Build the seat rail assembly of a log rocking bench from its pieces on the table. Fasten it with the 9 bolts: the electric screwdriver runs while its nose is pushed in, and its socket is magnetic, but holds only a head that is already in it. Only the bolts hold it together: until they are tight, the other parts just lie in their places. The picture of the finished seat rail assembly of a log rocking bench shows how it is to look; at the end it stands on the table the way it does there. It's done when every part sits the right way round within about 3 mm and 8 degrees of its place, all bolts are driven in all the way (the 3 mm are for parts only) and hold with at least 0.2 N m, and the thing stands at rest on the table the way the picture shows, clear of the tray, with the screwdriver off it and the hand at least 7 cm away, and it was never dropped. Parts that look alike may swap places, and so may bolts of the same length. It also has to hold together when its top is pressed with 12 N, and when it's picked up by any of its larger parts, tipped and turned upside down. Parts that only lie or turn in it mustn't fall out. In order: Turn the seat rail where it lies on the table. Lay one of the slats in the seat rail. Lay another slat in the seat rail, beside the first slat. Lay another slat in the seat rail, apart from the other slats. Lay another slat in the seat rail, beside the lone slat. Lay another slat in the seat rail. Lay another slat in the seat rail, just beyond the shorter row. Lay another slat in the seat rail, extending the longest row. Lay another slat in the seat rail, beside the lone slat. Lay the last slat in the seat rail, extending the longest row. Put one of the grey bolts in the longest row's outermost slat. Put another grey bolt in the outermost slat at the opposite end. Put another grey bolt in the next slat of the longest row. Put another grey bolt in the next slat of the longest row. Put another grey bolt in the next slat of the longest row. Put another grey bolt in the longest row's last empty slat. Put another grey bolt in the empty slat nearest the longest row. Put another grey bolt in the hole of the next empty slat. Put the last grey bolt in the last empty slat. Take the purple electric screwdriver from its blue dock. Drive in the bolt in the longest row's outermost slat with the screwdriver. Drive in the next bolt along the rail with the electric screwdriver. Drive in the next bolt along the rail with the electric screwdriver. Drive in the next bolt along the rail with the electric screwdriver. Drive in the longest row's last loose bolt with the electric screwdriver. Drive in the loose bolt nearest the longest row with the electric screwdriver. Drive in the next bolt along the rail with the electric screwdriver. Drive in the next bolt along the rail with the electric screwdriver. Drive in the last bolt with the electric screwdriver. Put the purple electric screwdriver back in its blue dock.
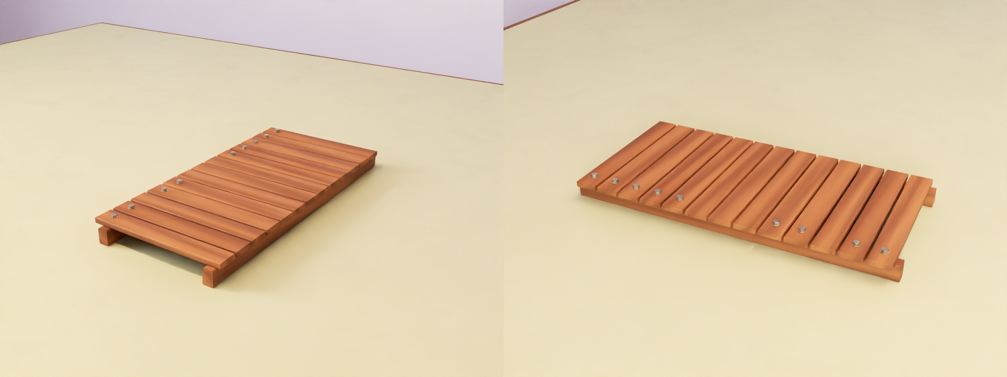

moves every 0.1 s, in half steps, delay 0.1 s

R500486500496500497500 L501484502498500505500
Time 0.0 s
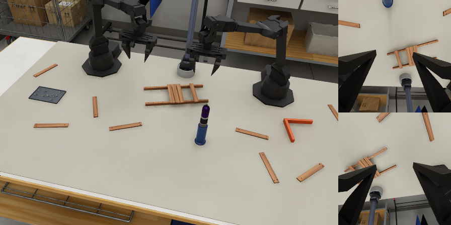C544 R469662497499600501402499520066 L536663477502600501402501521066

hold
hold
L503484501
hold
hold
L503482501
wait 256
E507501
E528505
E555509
E572512
E567511
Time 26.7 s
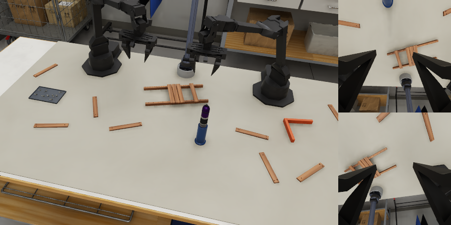C544 R469662497499600501402499520066 L536663477502600501402501521066

E544507
hold
hold
hold
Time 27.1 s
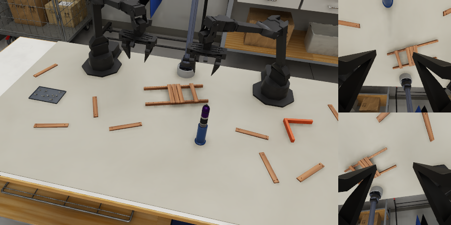C544 R469662497499600501402499520066 L536663477502600501402501521066

hold
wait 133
R500488500498500498466
R502492504498502498500
R509500509498506498500
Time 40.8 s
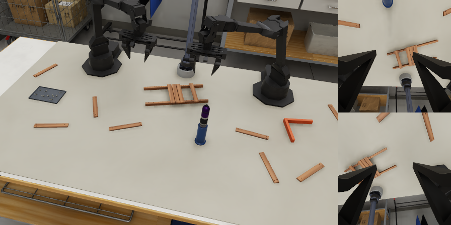C544 R469662497499600501402499520056 L536663477501600501402501521066

R522508518498514496500
R539516528498520496500
R556518536497528494500
R569520545497534494500
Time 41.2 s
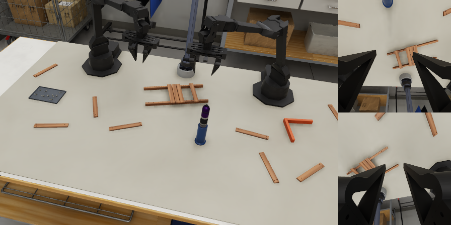C544 R474665500500600501405499532032 L536663477501600501402501521066

R576528550497538494500
R578536554500540496500
R578542552500540496500
R578546550500542496500
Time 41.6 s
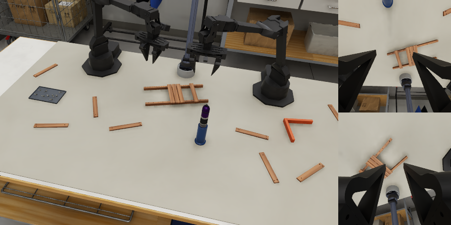C544 R486671508501600500416501554032 L536663477501600501402501521066

R578548550500542496500
R578550552502540496500
R580554550502540498500
R579562546502540498500
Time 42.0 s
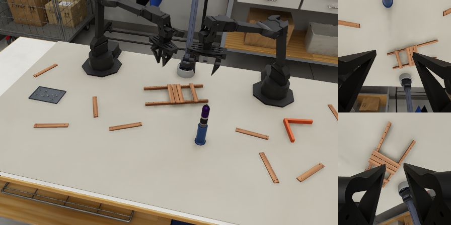C544 R498680516502600501432501574032 L536663477501600501402501521066

R583564542500542496500
R587560541497542494500
R587560543497542492500
R585560543497540492500
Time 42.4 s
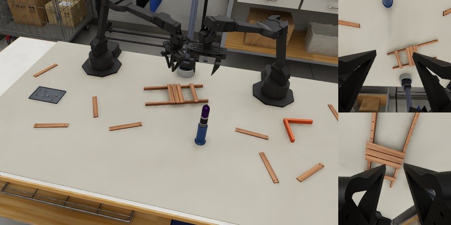C544 R510692523503600501454501589032 L536663477501600501402501521066

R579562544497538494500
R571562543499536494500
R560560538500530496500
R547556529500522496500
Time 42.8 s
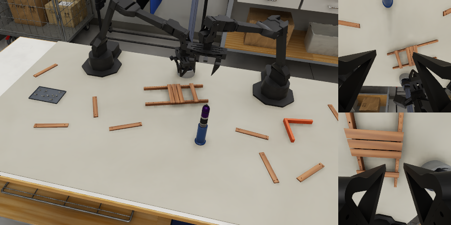C544 R520703530503600500472501596032 L536663477501600501402501521066

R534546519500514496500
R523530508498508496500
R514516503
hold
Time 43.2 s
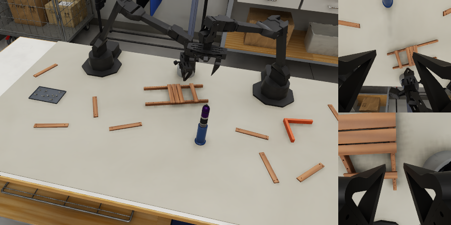C544 R525711533504600500481501598032 L536663477501600501402501521066

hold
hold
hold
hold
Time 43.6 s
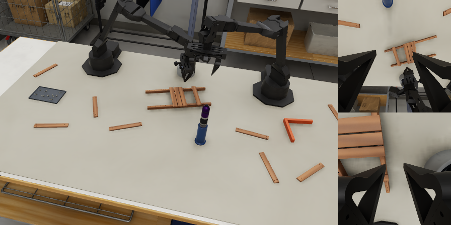C544 R525712533504600500481501598032 L536663477501600501402501521066

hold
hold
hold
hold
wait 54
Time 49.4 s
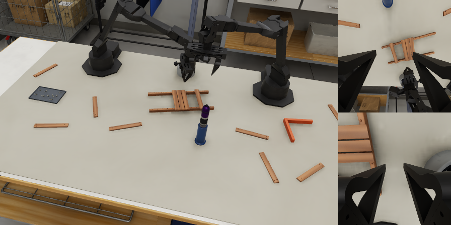C544 R525713533503600500481501598032 L536663477501600501402501521066

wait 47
R506488497
R511480489
R518472476500502496500
R526466459
R528466443
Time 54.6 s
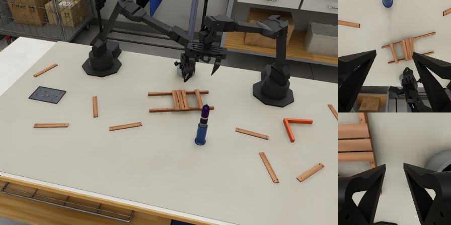C544 R526711532503600500481501598032 L536663477501600501402501521066

R532474436500504496500
R532484440
R529496453500504496500
R523504467
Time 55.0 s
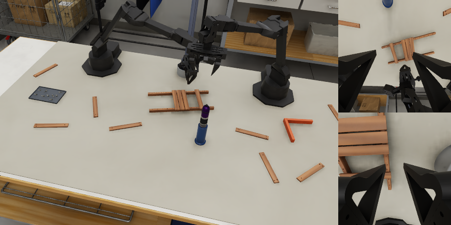C544 R530710523504600500483501598032 L536663477501600501402501521066

R510508483
R503508494500500498500
R502502498
R500500498
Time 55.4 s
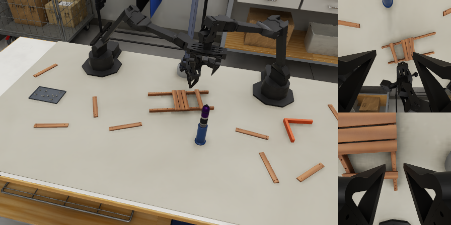C544 R531713520504600500483501599032 L536663477501600501402501521066

hold
hold
hold
hold
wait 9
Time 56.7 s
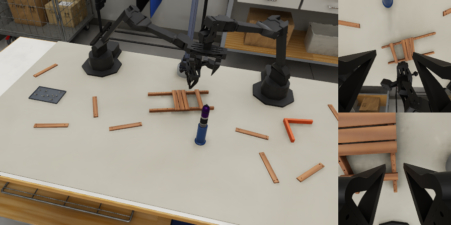C544 R531713521503600500483500599032 L536663477501600501402501521066

hold
hold
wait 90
R504490496500500496500
R504498496
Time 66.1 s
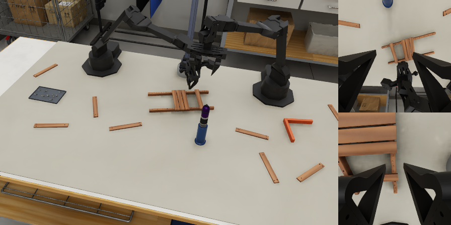C544 R531714521503600501483500599032 L536663477501600501402501521066

R505510493
R503520492
R503528492
R503532492500502498500
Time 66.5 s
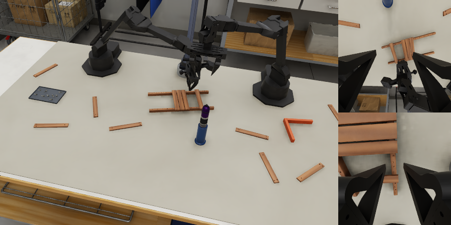C544 R531717520504600501483500599032 L536663477501600501402501521066

R505530493
R506522495
R506510495
R504502496
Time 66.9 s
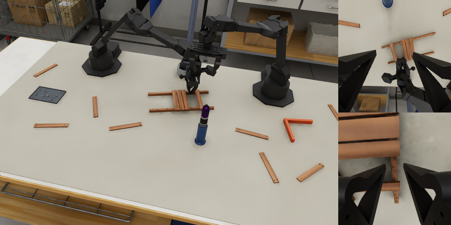C544 R532723520503600501483500599032 L536663477501600501402501521066

hold
hold
R504492496500502496468
hold
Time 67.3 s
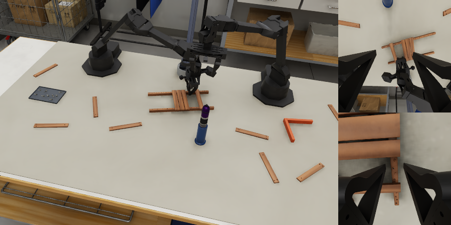C544 R532723520503600501483500599028 L536663477501600501402501521066

hold
hold
hold
hold
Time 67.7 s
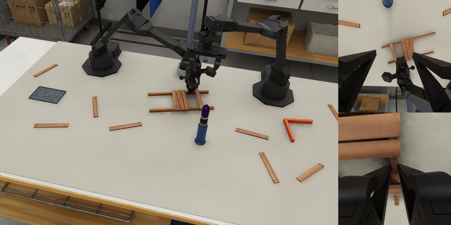C544 R532723520504600501483500599010 L536663477501600501402501521066

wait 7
R506478495
R511458493497500492500
R514446495
R510444495497496492500
R504442498495490492500
R498442498495482490500
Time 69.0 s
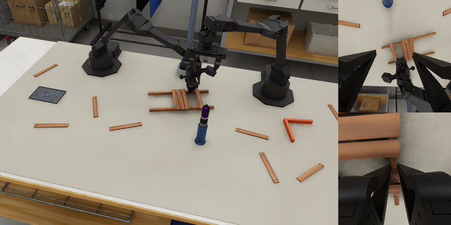C544 R531722520503600501481499598010 L536663477501600501402501521066

R492442501493474491500
R488450503493468491500
R484456504493462491500
R481458506493458491500
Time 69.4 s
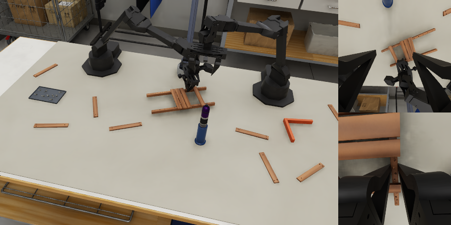C544 R528721521503600501465500593010 L536663477501600501402501521066

R478458504493458491500
R478458502493458491500
R478460498493458491500
R477460494493458491500
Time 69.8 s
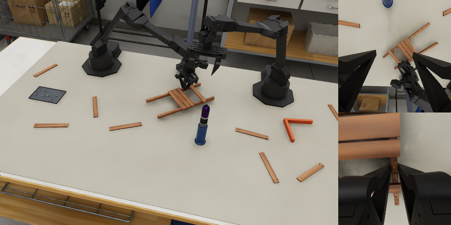C544 R524720523503600501444501583010 L536663477501600501402501521066

R479462492493462491500
R483464492493466491500
R485476493493474493500
R489492493496480496500
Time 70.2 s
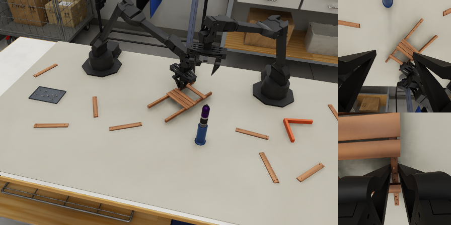C544 R519721523503600501426502567010 L536663477501600501402501521066

R493500495498488496500
R499500492
R503502494
R505500493
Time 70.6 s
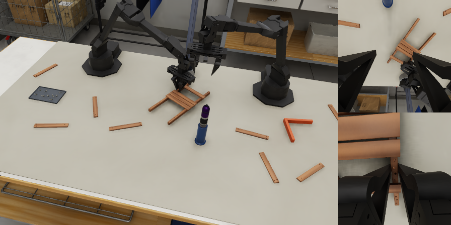C544 R518723523503600501422502563010 L536663477501600501402501521066

R506500495
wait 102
R504494498
R510478497498500496500
R514462495495500492522
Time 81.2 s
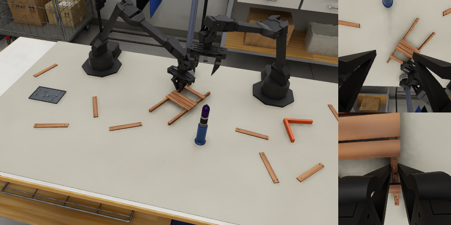C544 R518723523504600500422503563010 L536662477501600501402501521066

R516458494
hold
R516458496
R514460497497500492504
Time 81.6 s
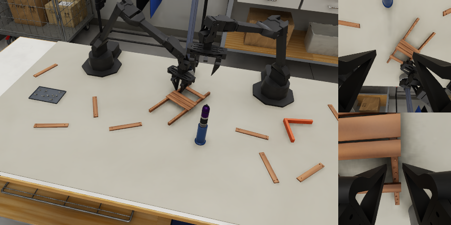C544 R518723523504600500422503563032 L536662477501600501402501521066

R514450497
R514440495
R507424487495502490500
R495414474495504490500
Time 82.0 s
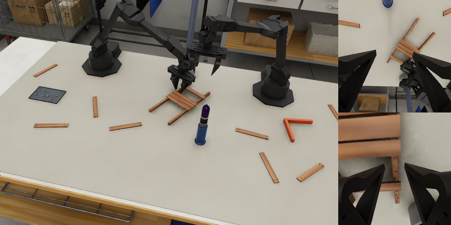C544 R518722523503600500422502563036 L536662477501600501402501521066

R473412455495510492500
R453416435497514492500
R435422416495520494500
R424428405495522494500
